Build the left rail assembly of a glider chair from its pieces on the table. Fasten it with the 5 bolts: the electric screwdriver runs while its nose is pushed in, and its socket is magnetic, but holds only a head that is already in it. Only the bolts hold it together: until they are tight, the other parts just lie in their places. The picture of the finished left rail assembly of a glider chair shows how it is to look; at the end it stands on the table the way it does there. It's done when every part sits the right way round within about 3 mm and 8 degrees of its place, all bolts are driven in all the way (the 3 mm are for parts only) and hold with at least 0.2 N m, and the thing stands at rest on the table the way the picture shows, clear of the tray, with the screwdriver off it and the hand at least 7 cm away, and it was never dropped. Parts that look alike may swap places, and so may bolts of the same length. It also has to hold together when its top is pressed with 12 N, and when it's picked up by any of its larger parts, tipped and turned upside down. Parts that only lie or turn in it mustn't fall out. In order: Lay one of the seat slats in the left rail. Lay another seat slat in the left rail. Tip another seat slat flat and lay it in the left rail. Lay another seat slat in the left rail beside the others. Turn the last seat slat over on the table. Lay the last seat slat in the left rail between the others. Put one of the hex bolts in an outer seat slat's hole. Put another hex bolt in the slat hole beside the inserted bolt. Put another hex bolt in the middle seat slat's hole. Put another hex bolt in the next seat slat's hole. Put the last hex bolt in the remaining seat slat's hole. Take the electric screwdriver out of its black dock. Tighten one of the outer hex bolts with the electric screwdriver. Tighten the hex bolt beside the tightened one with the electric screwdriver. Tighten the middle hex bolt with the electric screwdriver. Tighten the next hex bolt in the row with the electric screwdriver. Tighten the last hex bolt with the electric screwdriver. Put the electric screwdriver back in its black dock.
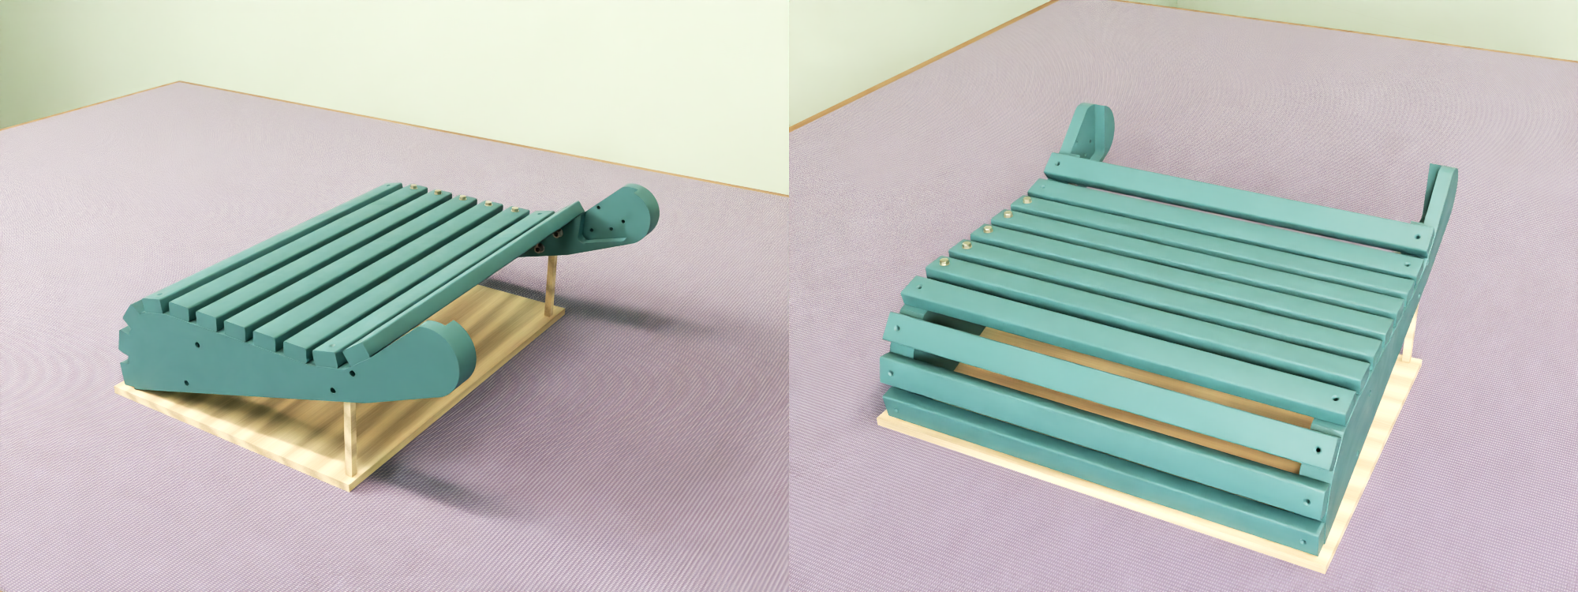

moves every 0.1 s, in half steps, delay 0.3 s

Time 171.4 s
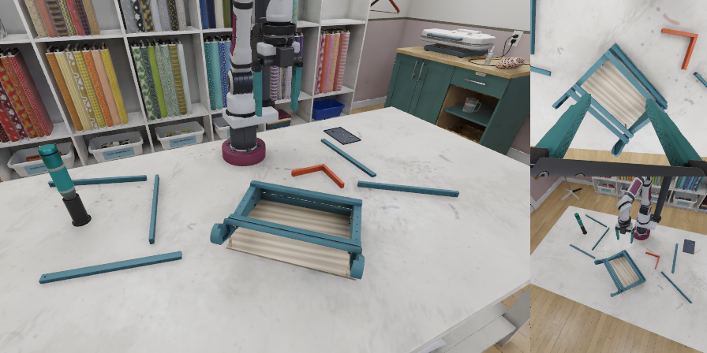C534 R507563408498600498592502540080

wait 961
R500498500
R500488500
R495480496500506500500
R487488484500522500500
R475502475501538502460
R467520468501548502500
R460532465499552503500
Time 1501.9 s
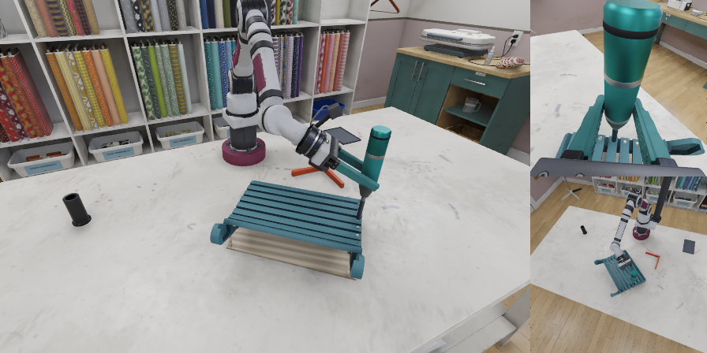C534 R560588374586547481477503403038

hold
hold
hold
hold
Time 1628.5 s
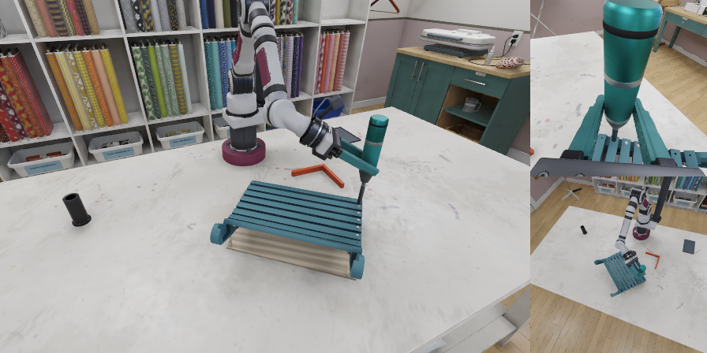C534 R564588388588547489487503401038

hold
hold
hold
hold
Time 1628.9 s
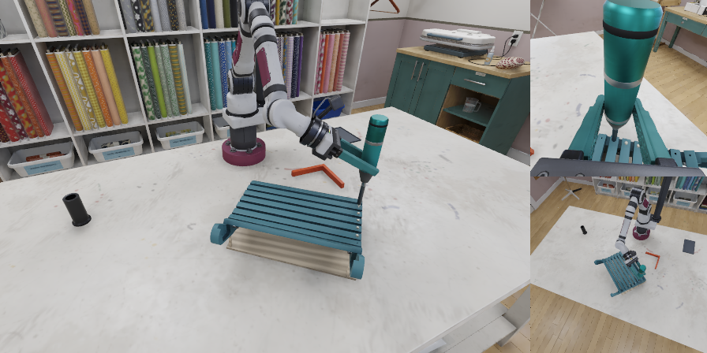C534 R564588388588547489487503401038

hold
hold
hold
hold
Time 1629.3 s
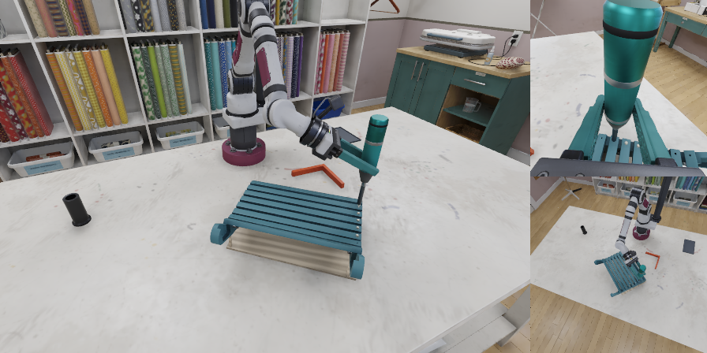C534 R564588388588547489487503401038

hold
hold
hold
hold
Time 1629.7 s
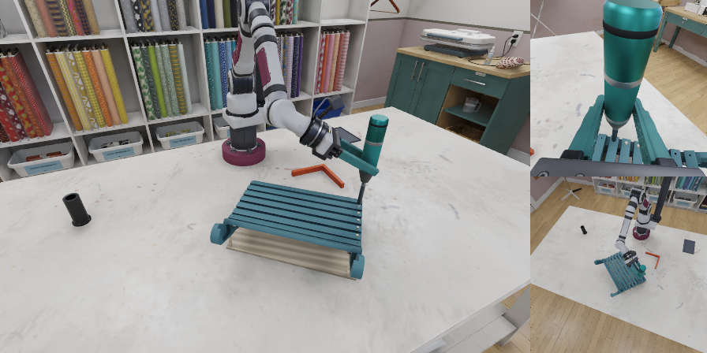C534 R564588388588547489487503401038

hold
hold
hold
hold
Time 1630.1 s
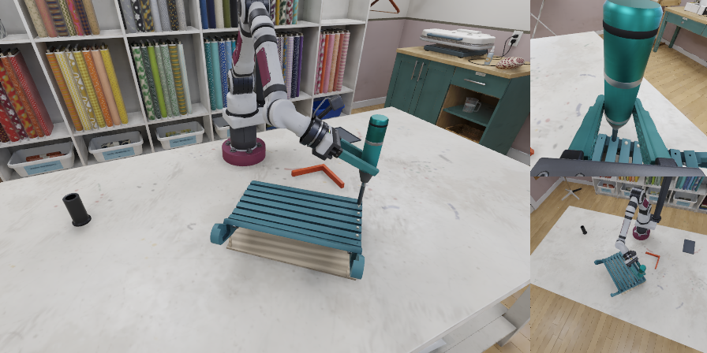C534 R564588388588547489487503401038

hold
hold
hold
hold
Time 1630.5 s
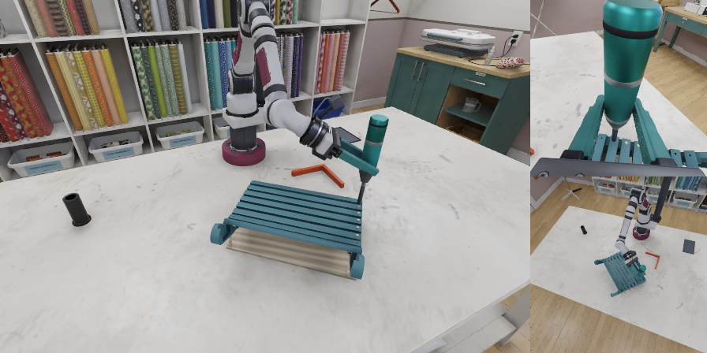C534 R564588388588547489487503401038

hold
hold
hold
hold
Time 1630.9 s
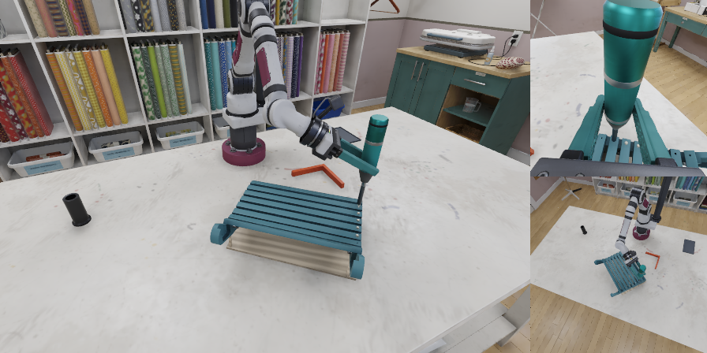C534 R564588388588547489487503401038

hold
hold
hold
hold
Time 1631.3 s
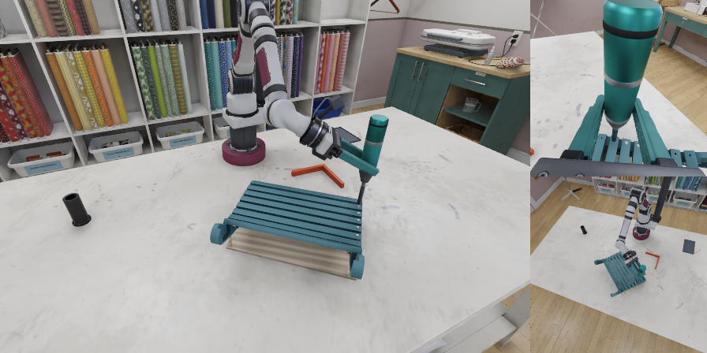C534 R564588388588547489487503401038

hold
hold
hold
hold
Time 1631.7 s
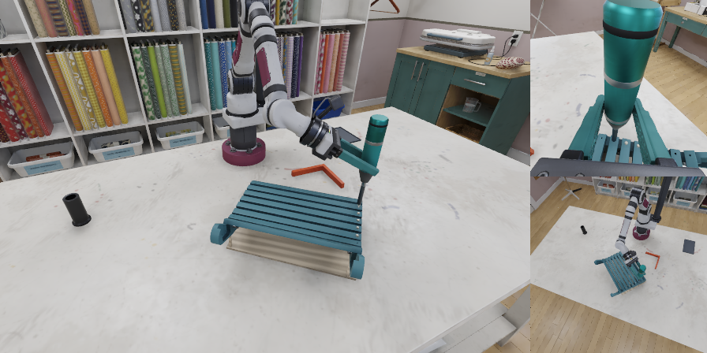C534 R564588388588547489487503401038

hold
hold
hold
hold
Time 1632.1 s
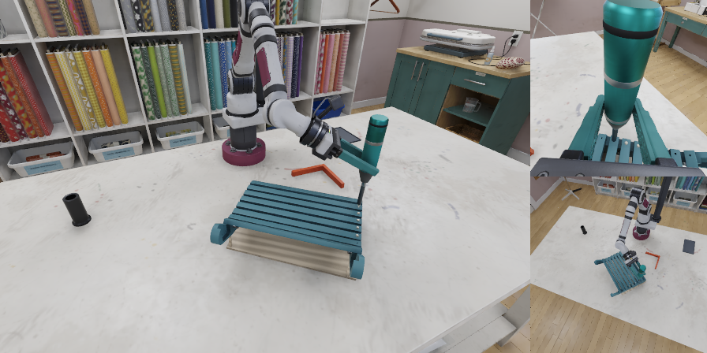C534 R564588388588547489487503401038

hold
hold
hold
hold
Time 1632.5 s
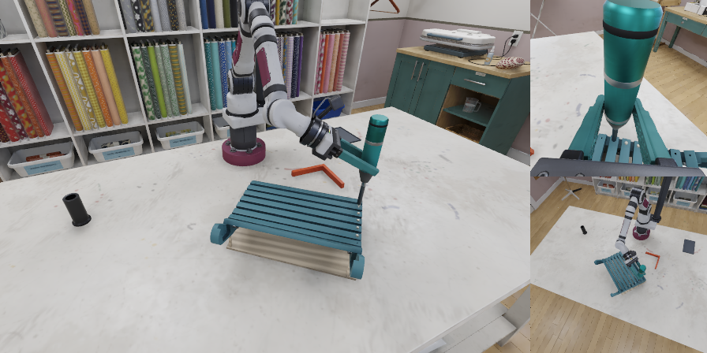C534 R564588388588547489487503401038

hold
hold
hold
hold
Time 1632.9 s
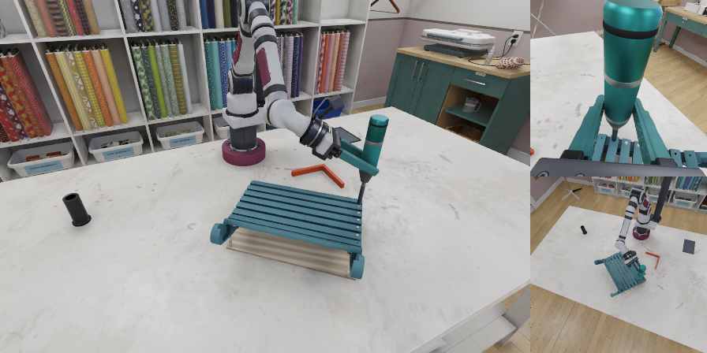C534 R564588388588547489487503401038

hold
hold
hold
hold
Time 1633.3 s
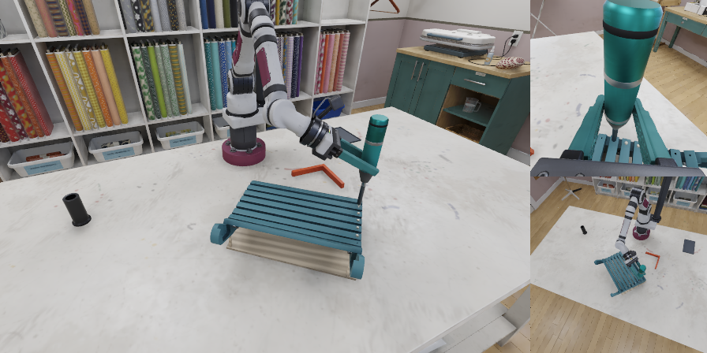C534 R564588388588547489487503401038

hold
hold
hold
hold
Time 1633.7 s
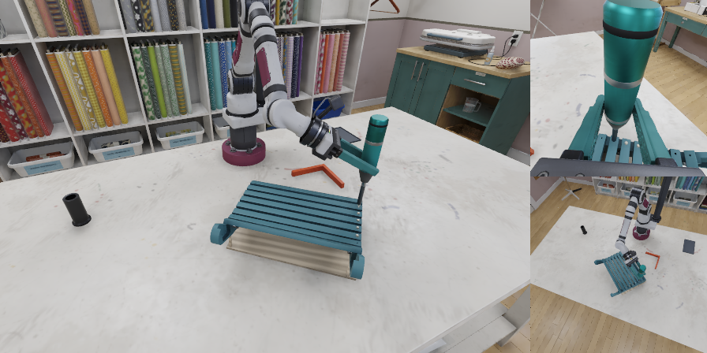C534 R564588388588547489487503401038

hold
hold
hold
hold
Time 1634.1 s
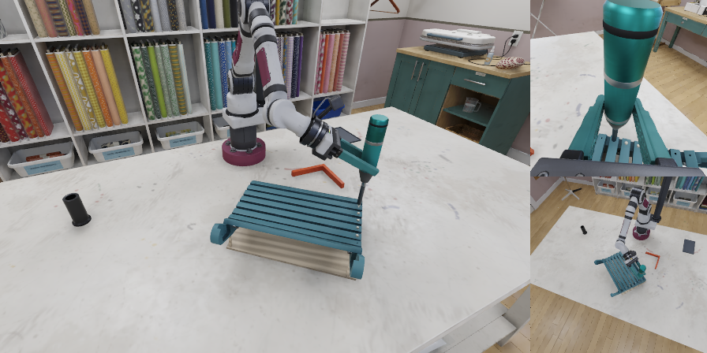C534 R564588388588547489487503401038

hold
hold
hold
hold
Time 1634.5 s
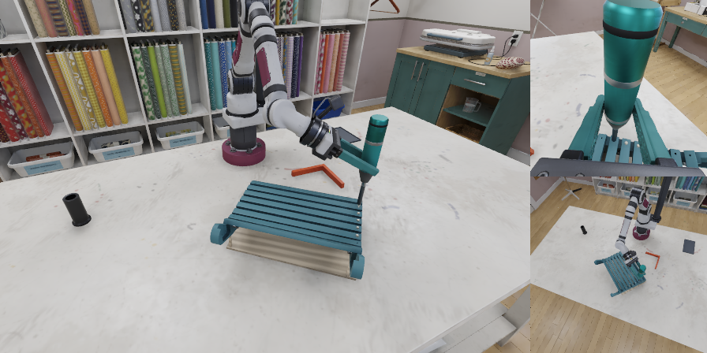C534 R564588388588547489487503401038

hold
hold
hold
hold
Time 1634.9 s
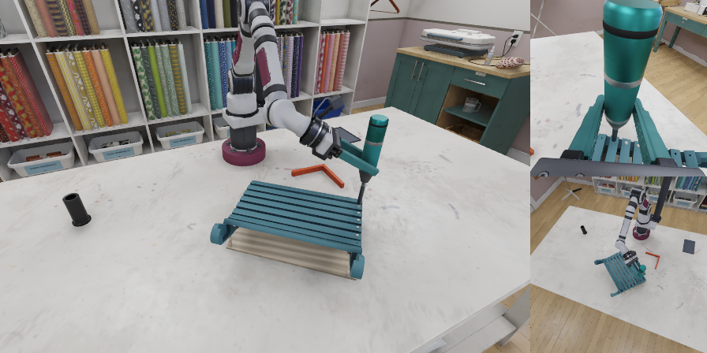C534 R564588388588547489487503401038

hold
hold
hold
hold
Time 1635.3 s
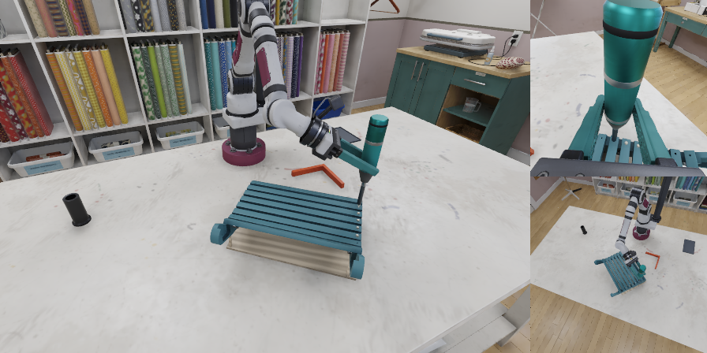C534 R564588388588547489487503401038

hold
hold
hold
hold
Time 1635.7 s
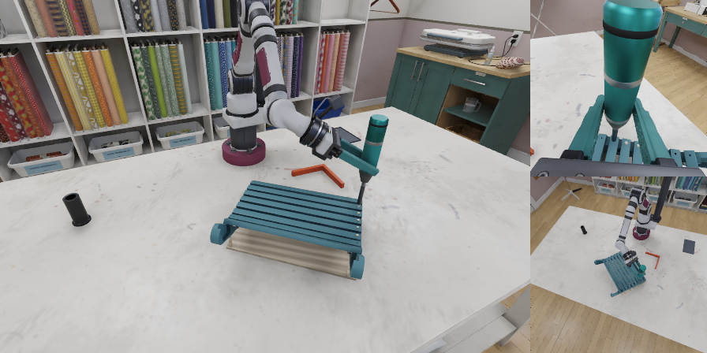C534 R564588388588547489487503401038

hold
hold
hold
hold
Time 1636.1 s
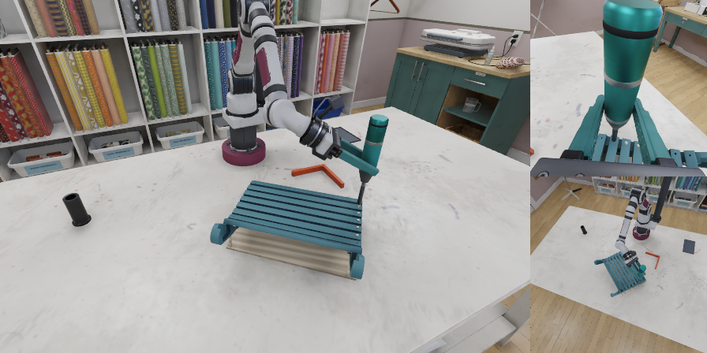C534 R564588388588547489487503401038

hold
hold
hold
hold
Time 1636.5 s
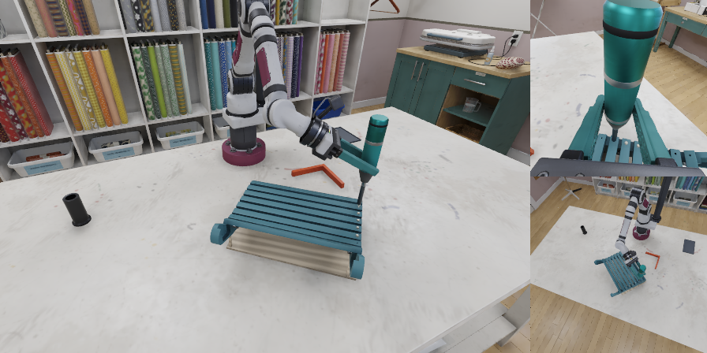C534 R564588388588547489487503401038

hold
hold
hold
hold
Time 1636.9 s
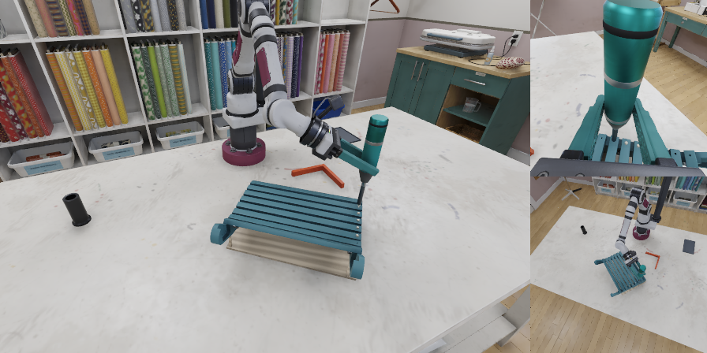C534 R564588388588547489487503401038

hold
hold
hold
hold
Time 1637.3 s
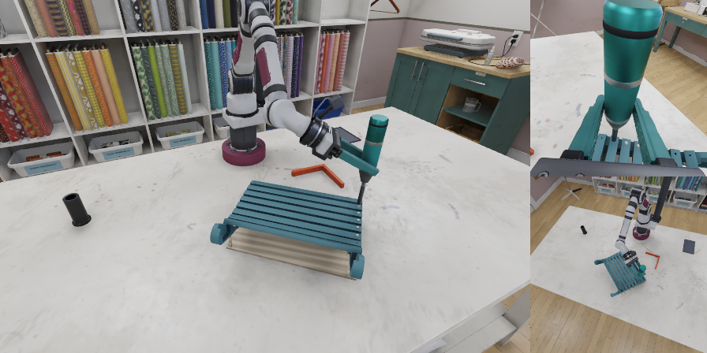C534 R564588388588547489487503401038

hold
hold
hold
hold
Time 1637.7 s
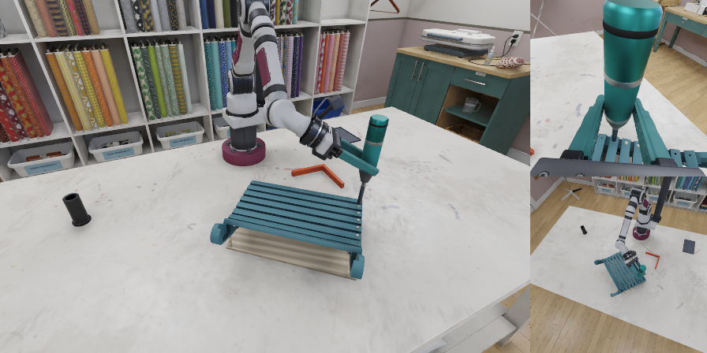C534 R564588388588547489487503401038

hold
hold
hold
hold
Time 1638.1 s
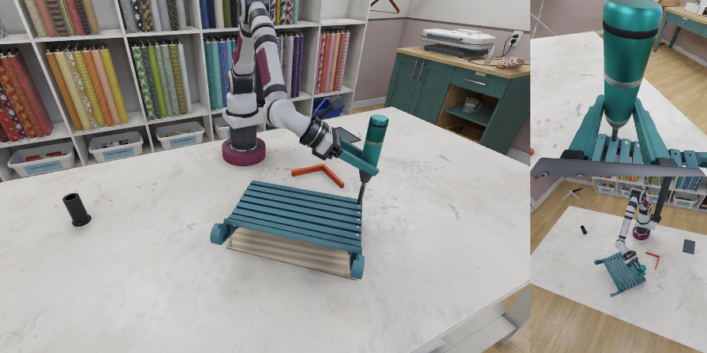C534 R564588388588547489487503401038

hold
hold
hold
hold
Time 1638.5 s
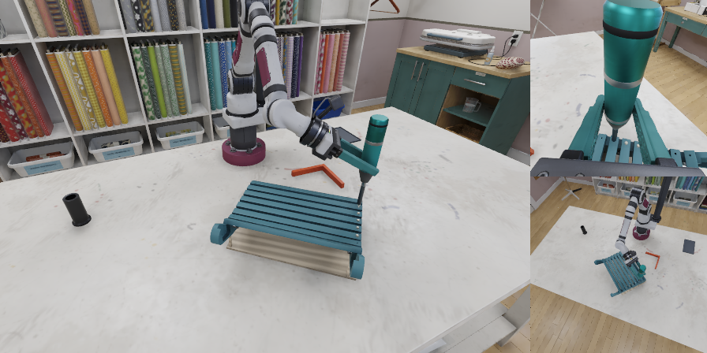C534 R564588388588547489487503401038

hold
hold
hold
hold
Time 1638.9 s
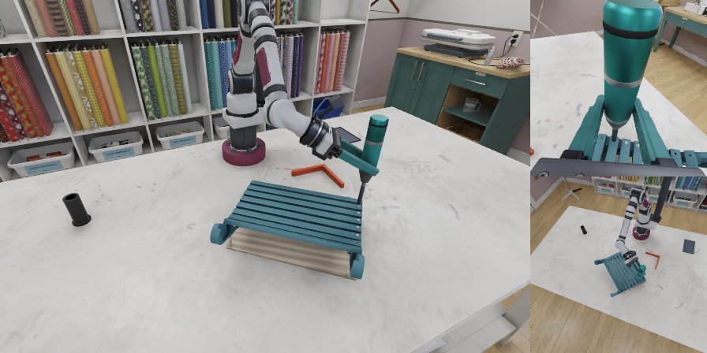C534 R564588388588547489487503401038

hold
hold
R500500500
R500498500
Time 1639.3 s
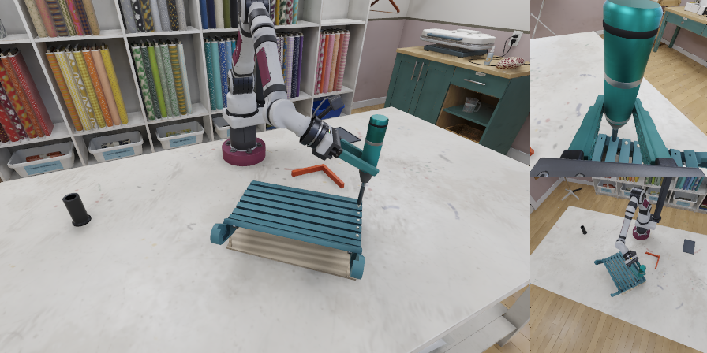C534 R564588388588547489487503401038

R502496499
R502494499
R500492500
R498490501
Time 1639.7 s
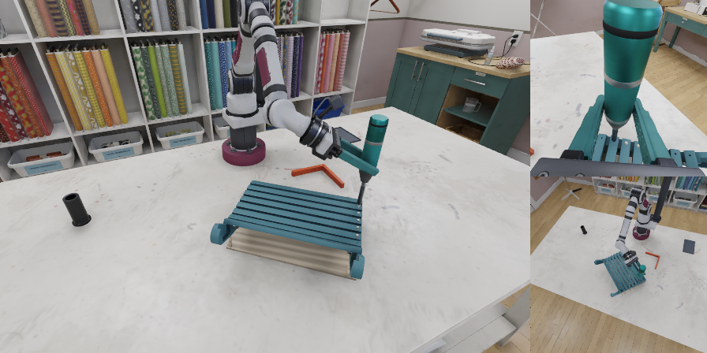C534 R564588388588547490487503401038

hold
hold
hold
R501498502
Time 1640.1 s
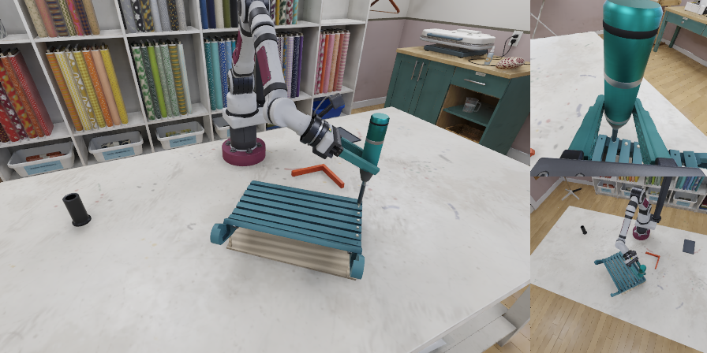C534 R564587388588547490487503401038

hold
R501496502
hold
hold
hold
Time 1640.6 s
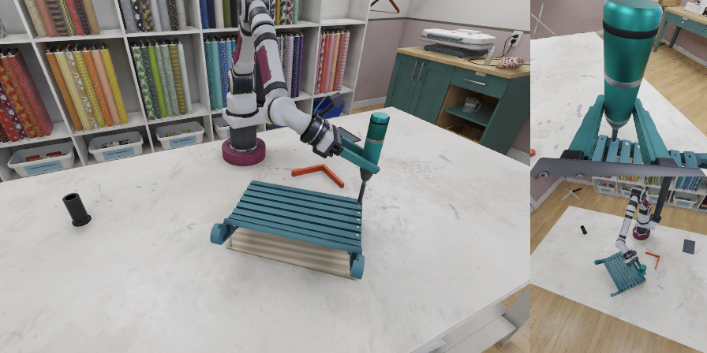C534 R564587388588547490487503401038

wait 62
R500496504
R502494508
R503494510
R501496511
R501498506
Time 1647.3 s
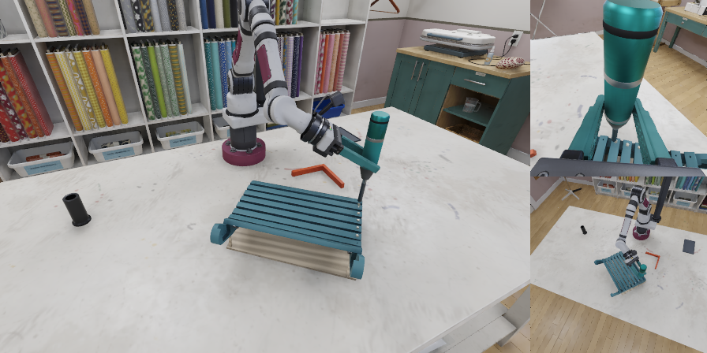C534 R564586389588547489487503401038

hold
hold
hold
hold
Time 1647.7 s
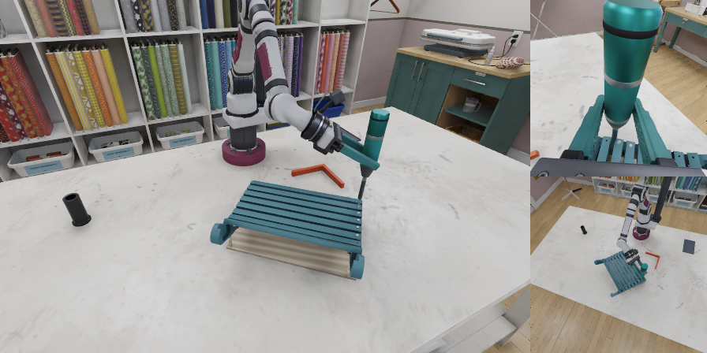C534 R565586390588547489487503401038

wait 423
R498498496
R494500489
R495502487
R495504487
R496504493
R498504496
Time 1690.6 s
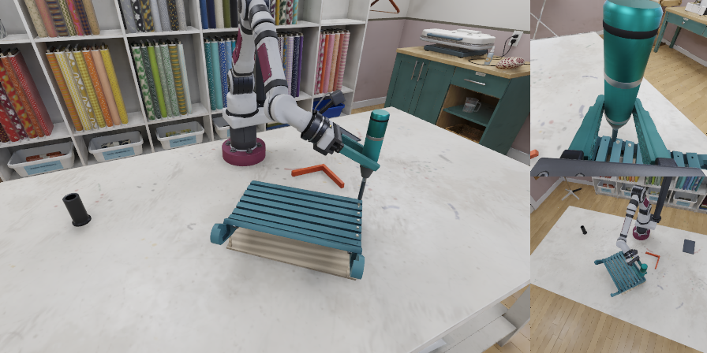C534 R564586389588547490487503401038

hold
hold
hold
hold
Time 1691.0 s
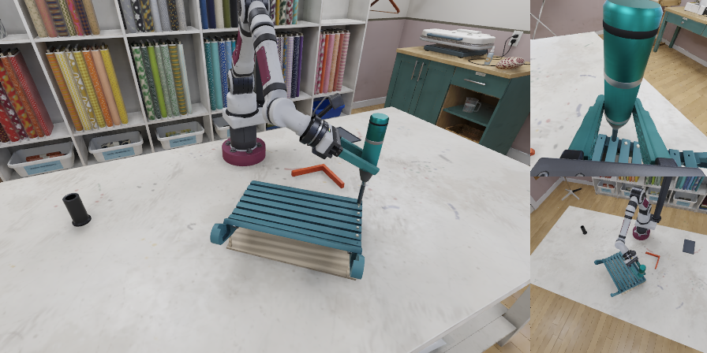C534 R564587388588547490487503401038

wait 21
R500500500
R500502500
hold
R500500500
R500500500
hold
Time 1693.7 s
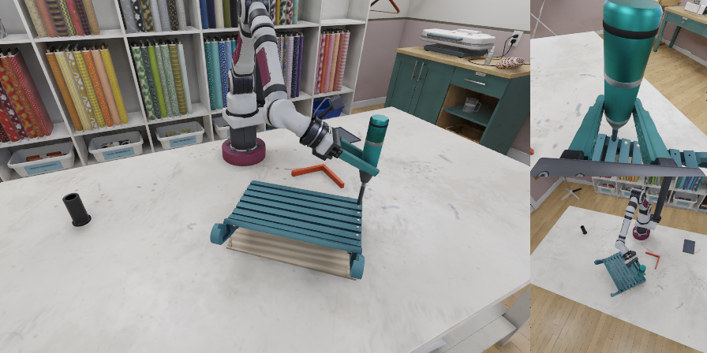C534 R564588388588547490487503401038

R498500501
hold
hold
hold
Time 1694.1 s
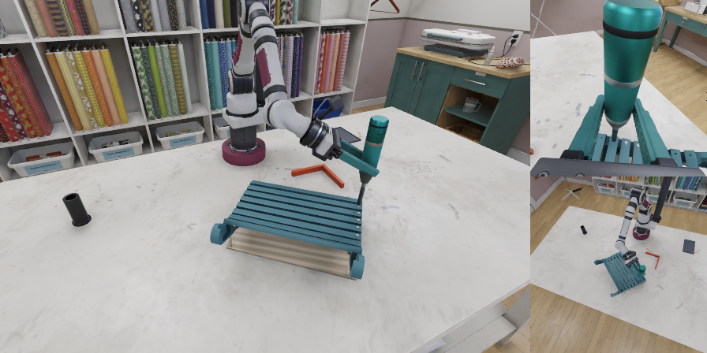C534 R564588388588547490487503401038

hold
hold
hold
hold
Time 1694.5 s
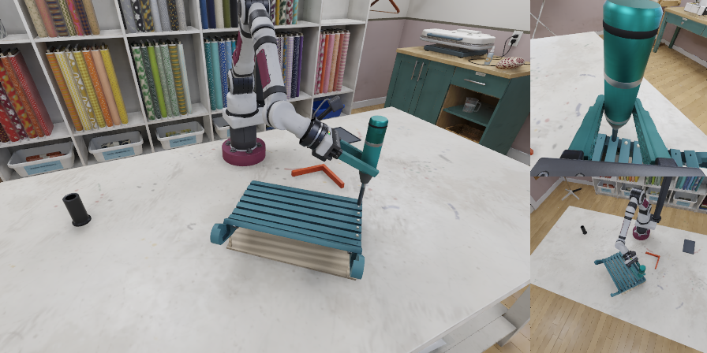C534 R564588388588546489487503401038

hold
hold
hold
hold
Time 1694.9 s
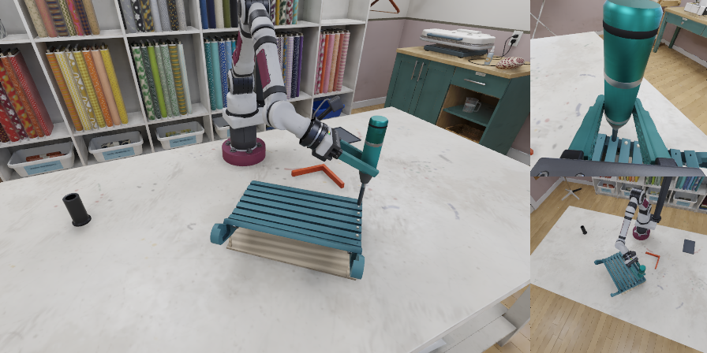C534 R564588388588546489487503401038

hold
hold
hold
hold
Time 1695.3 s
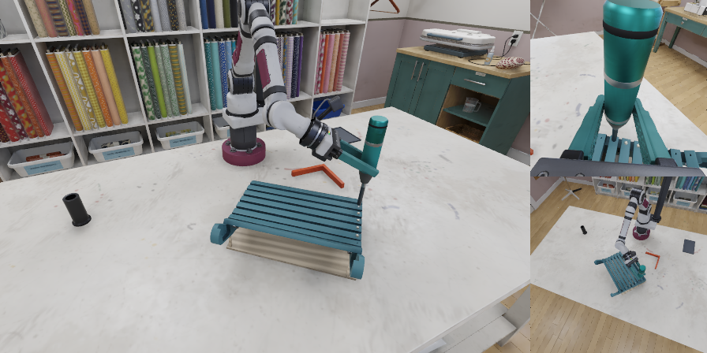C534 R564588388588546489487503401038

hold
hold
hold
hold
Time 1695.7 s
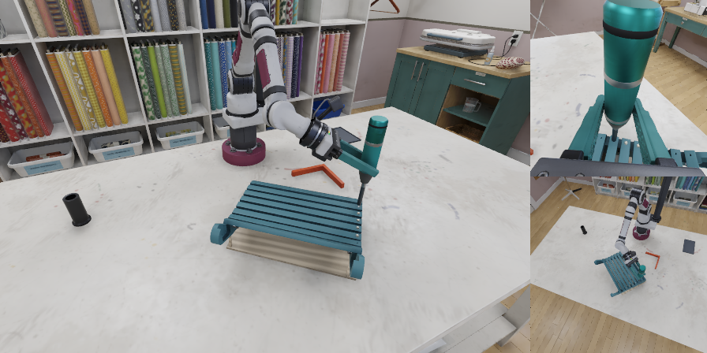C534 R564588388588546489487503401038

hold
hold
hold
hold
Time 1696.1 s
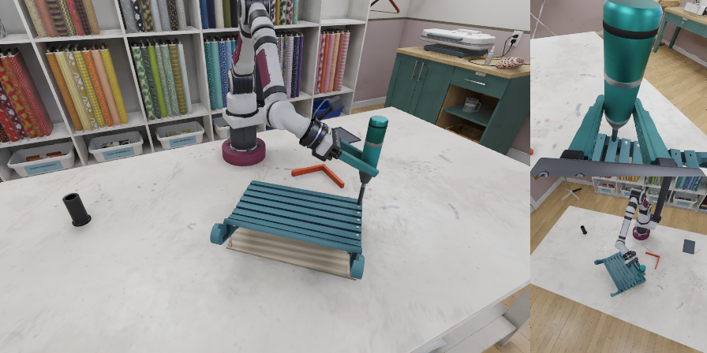C534 R564588388588546490487503401038

hold
hold
hold
hold
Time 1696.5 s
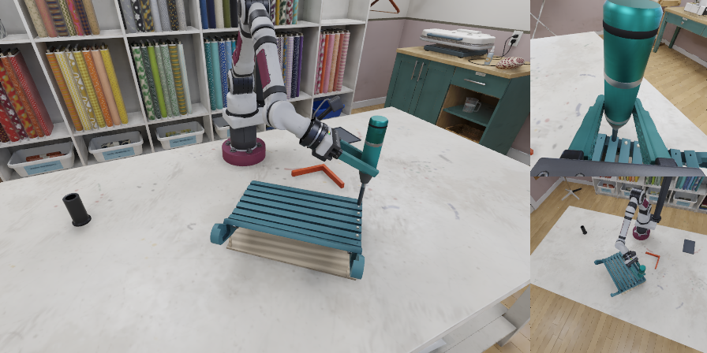C534 R564588388588546490487503401038

hold
hold
hold
hold
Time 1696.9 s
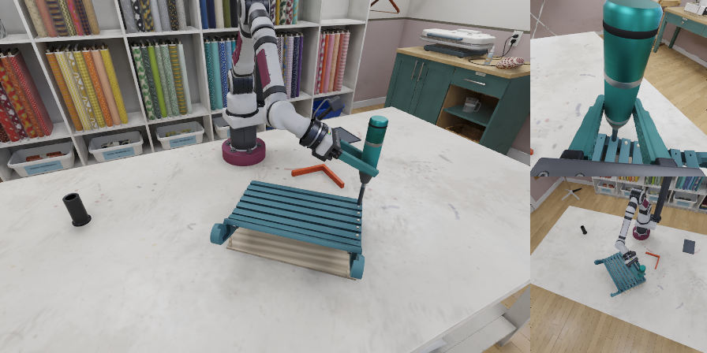C534 R564588388588546490487503401038

hold
hold
hold
hold
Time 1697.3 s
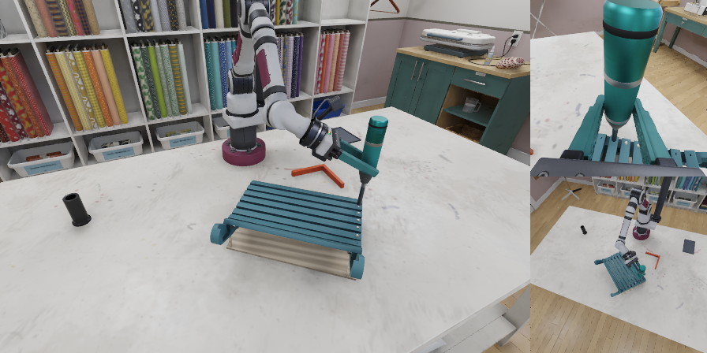C534 R564588388588546490487503401038

hold
hold
hold
hold
